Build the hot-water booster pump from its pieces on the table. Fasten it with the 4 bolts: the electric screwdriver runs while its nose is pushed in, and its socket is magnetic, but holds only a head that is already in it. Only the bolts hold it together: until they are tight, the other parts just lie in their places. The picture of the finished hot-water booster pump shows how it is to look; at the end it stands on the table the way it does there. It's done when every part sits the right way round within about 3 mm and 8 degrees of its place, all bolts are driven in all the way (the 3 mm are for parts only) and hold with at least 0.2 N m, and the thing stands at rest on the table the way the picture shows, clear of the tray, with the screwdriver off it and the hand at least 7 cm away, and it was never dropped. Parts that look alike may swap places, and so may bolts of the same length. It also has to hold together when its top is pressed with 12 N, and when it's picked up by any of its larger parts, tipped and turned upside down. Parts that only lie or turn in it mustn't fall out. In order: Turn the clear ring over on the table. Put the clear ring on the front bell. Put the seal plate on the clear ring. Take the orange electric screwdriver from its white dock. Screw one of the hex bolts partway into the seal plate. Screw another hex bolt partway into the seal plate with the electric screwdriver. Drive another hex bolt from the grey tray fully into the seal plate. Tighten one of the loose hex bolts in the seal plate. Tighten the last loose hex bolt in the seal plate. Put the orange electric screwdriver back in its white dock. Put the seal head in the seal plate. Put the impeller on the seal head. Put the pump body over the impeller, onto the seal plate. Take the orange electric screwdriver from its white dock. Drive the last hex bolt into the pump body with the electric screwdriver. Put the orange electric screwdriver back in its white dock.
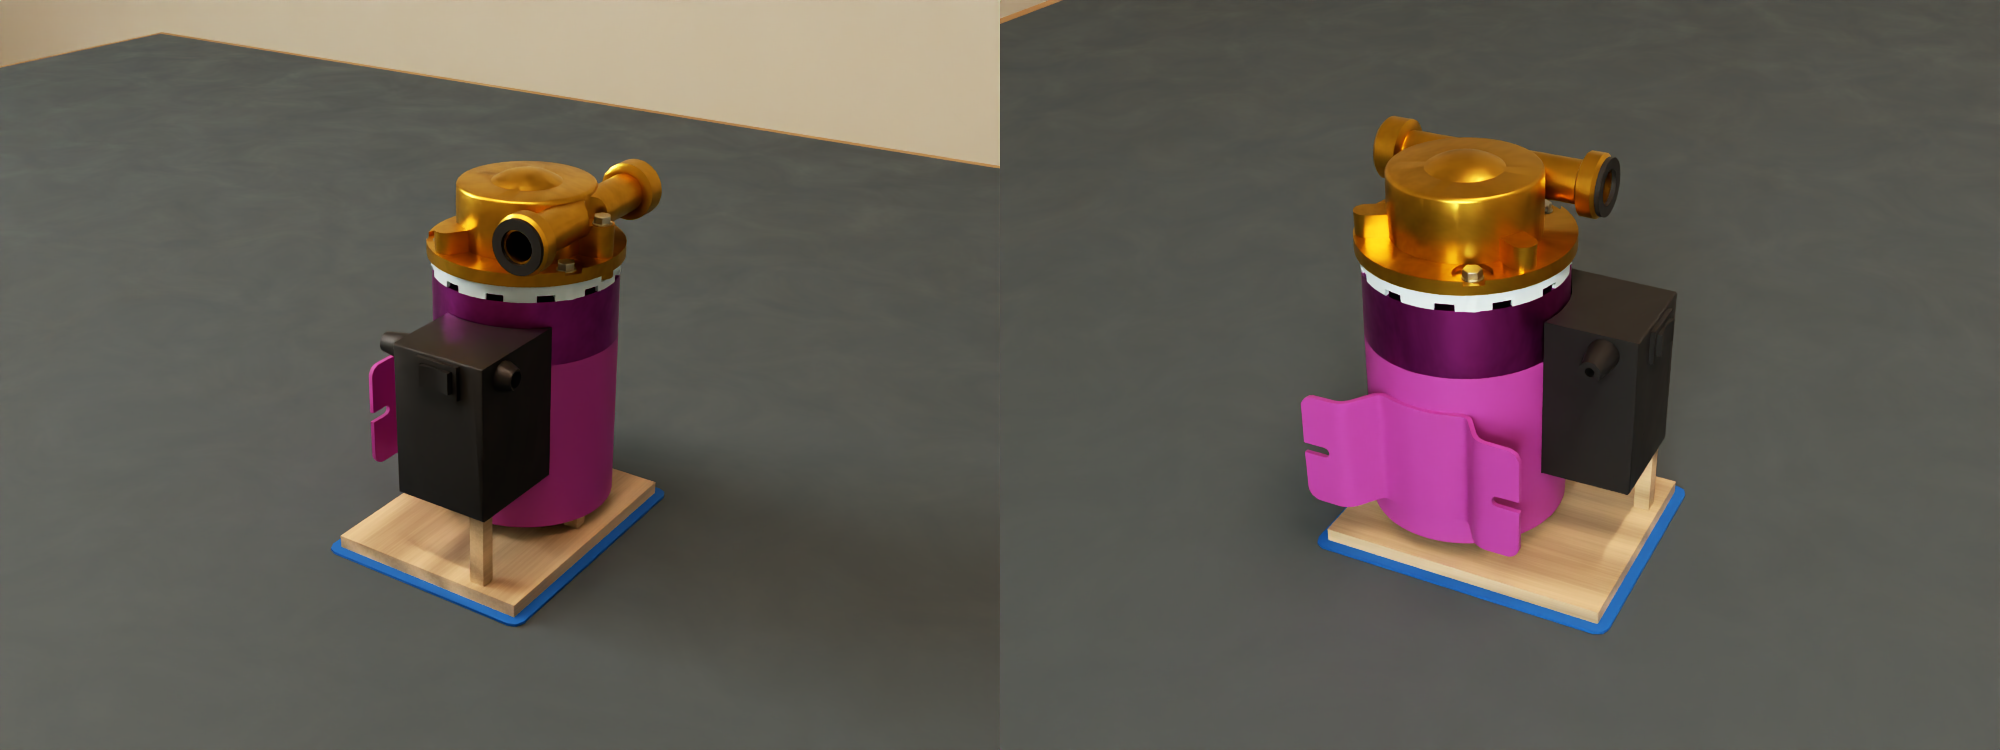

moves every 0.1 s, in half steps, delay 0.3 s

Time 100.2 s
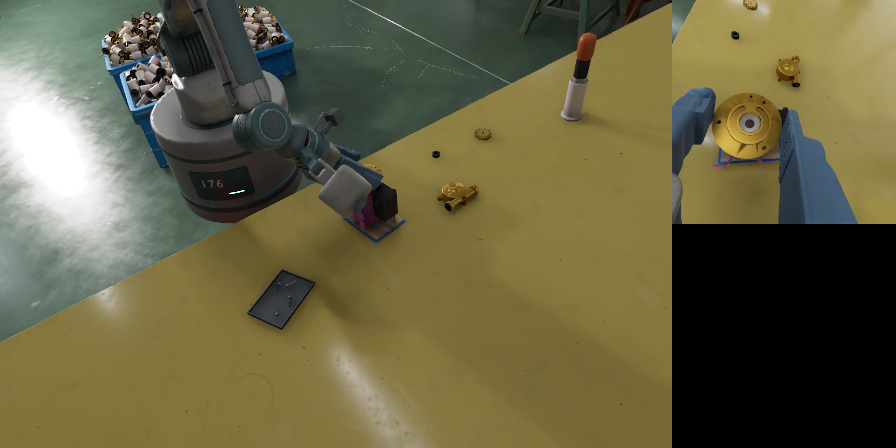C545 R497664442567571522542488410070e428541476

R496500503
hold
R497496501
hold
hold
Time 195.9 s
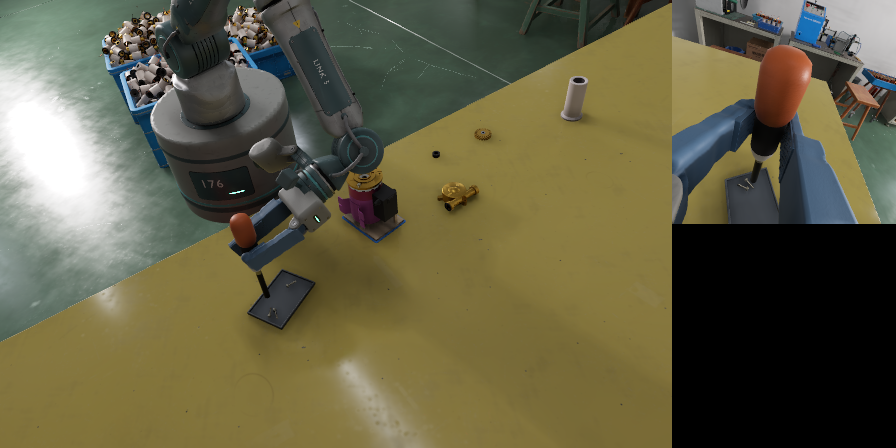C545 R439654392418533453450501587028e452559468

R496510503
hold
R499496502500500500500
hold
hold
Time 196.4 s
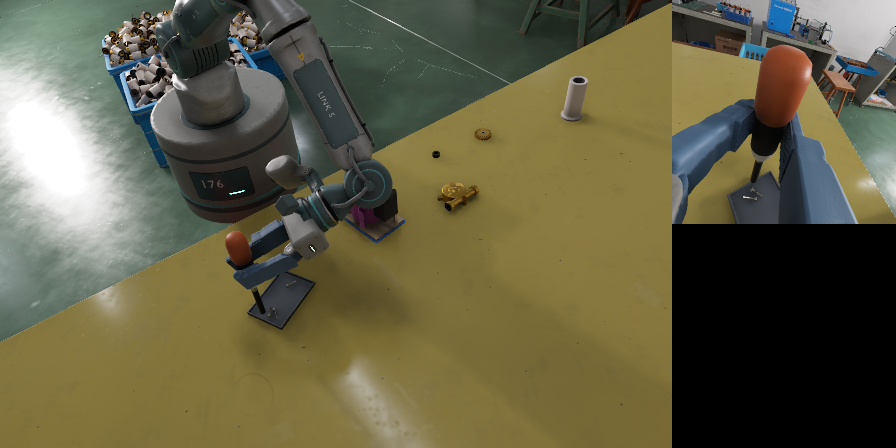C545 R437658388411533468466501594028e453568461

hold
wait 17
R499498502500502500500
R502498505500504500500
R504498509498506499500
R507498513498506499500
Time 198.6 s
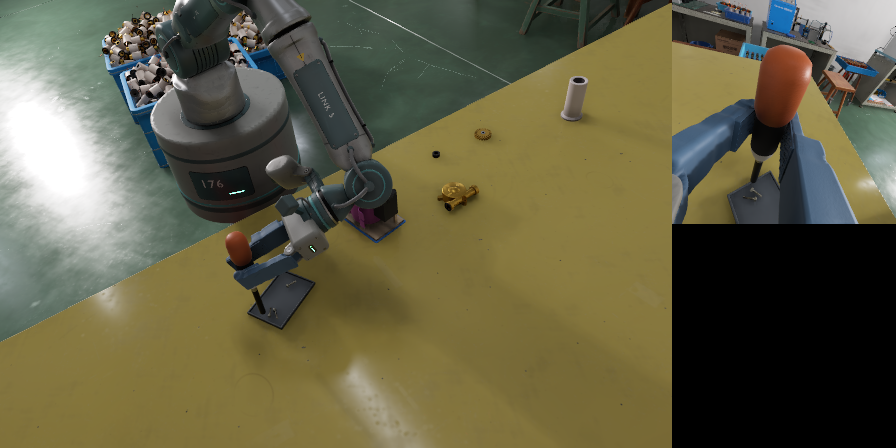C545 R437658388411533468466501594028e453568461

R505500512500506500500
R506500510500506500500
R504500509500506500500
R506498510499506497500
R505498512499506497500
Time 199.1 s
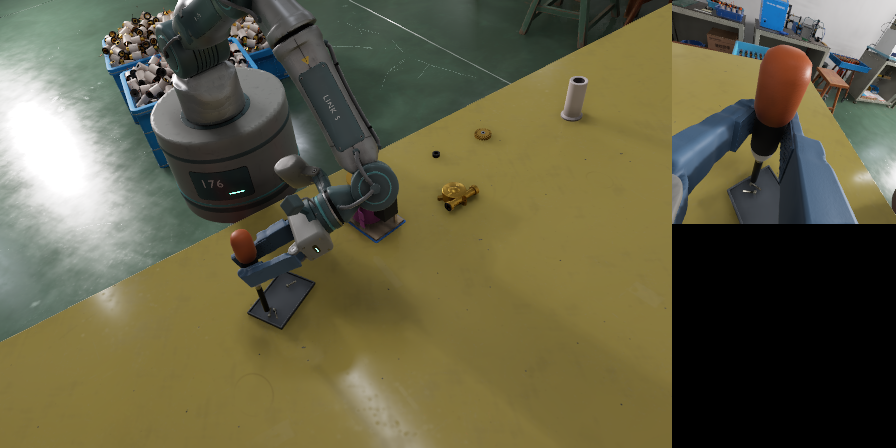C545 R439659390410533473471501596028e455570461

R505498512500506500500
R504502509500506500500
R502506505
R500506504
hold
